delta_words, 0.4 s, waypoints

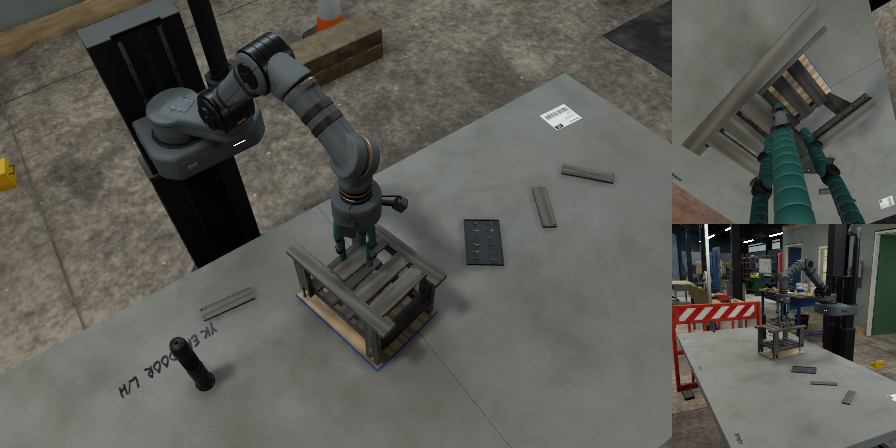R -35 1007 674, -3 100 -3, -69 0 73, 54. Base. Camera 1242, -7 80 60, 100 8 0

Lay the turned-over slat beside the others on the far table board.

R right 1 down 13 tipaway 0 close 8 B500500500
